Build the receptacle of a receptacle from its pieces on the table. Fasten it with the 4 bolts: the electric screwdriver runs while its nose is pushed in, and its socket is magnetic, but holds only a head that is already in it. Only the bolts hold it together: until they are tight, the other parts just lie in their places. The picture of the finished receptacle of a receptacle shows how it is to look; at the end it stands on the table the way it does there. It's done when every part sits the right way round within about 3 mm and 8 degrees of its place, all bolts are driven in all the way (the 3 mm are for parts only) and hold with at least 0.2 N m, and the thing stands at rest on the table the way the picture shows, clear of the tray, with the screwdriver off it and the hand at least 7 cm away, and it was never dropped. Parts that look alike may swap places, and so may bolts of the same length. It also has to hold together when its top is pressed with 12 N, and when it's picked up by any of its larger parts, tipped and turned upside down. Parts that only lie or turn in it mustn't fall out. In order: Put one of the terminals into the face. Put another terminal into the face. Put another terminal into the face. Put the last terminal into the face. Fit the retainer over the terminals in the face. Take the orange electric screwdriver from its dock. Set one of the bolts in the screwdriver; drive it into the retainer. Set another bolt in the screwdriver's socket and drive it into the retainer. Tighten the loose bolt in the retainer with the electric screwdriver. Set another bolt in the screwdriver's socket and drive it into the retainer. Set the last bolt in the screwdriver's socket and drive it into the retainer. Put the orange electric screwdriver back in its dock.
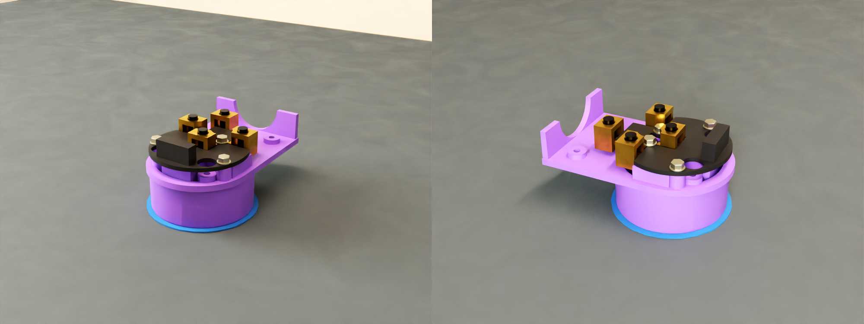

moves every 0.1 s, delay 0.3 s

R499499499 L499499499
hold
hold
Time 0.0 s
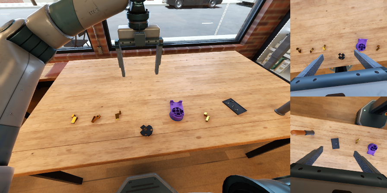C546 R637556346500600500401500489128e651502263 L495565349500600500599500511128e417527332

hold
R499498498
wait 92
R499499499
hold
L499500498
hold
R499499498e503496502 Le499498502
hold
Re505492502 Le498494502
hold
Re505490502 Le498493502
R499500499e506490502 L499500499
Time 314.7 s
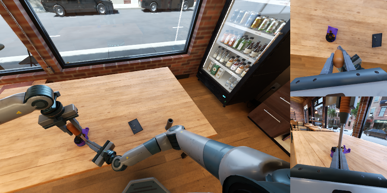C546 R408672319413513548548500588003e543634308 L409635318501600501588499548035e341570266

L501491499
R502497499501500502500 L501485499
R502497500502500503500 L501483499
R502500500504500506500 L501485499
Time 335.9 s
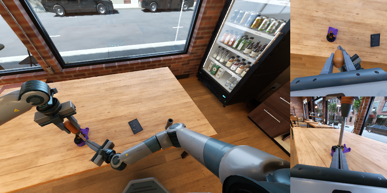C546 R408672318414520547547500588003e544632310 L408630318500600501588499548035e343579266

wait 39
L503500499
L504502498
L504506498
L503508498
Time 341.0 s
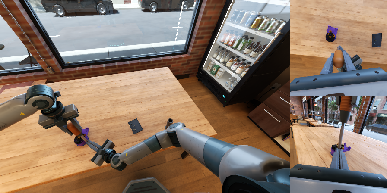C546 R409673318414523547548499588003e544632311 L409635318500600500588500548035e344582266

hold
hold
hold
L503502498
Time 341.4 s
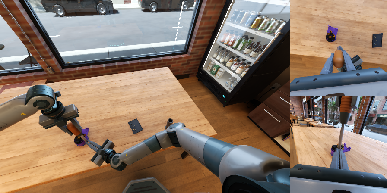C546 R408672318414522547548499588003e544632311 L409635318500600500588500548035e344582266

L503502499
hold
hold
hold
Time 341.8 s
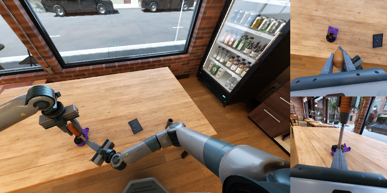C546 R409672318414522546547499588000e544632311 L409635318499600502588500548034e344582266

hold
hold
hold
hold
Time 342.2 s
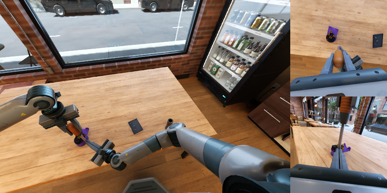C546 R408672318414522547548499588002e544632311 L409635318499600501587501548035e344582266

Le501506498
R500497500500500501515
hold
R500497499
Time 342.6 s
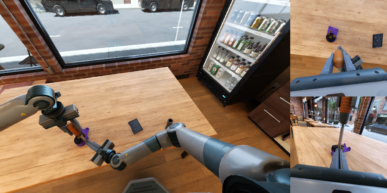C546 R409672318414522547548499588003e544632311 L409635318499600501587500548035e344582266

hold
hold
hold
R501498500501500501500
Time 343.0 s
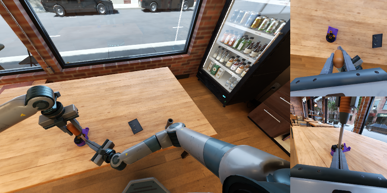C546 R408672318414522547548500588001e544632311 L408635318499600501587500548034e344583265

hold
L501496499
R502500499 L501494499
L501493499
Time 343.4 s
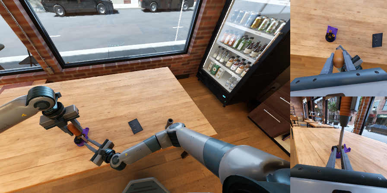C546 R408671318414521547548500588018e543632311 L409636318500600501588499548035e344583265

L502491499
L502488499
L498487500
L490487501
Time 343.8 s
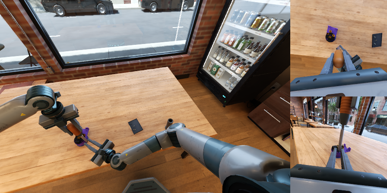C546 R408672318414521547548500588018e544632311 L409635318500600501588499548035e344583265

R497498502500499500500 L480491504
R491498505500497500500 L470497506
R484498509500494501500 L464502507501500501500
R480499512500492501500 L461505507
